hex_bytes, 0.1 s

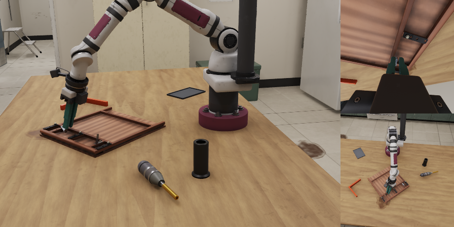R -343 454 1231, -30 94 16, -47 0 -88, 9. Camera 1254, -1 33 95, 100 2 0

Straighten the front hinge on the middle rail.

8027F7811800800800E1D
